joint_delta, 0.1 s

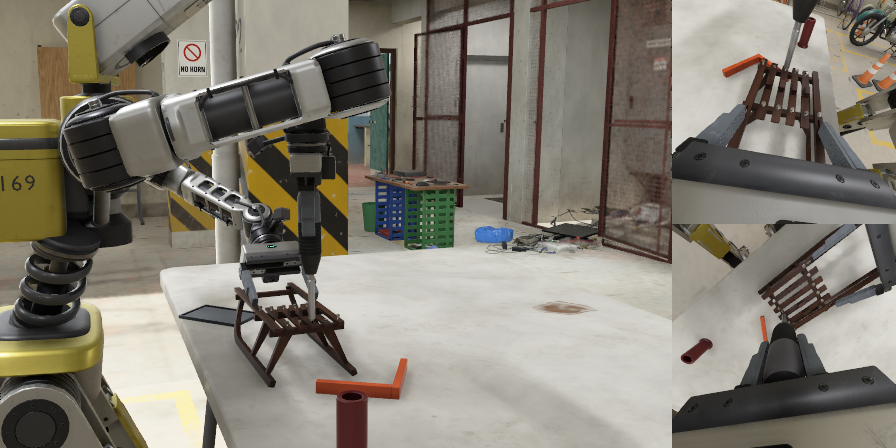R joints 107 21 -95 111 -76 86 -72, 356 -25 254, 2 0 -100, 34 94 1, 37. L joints 53 66 -85 115 -55 34 -77, 347 104 107, 3 -85 -52, -100 -3 0, 103. Torso joints 405. Base. Camera 22 -1134 447, 32 93 -16, 95 -32 0

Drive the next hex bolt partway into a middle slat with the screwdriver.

R496498495500490495501490 L501498496496493500503500
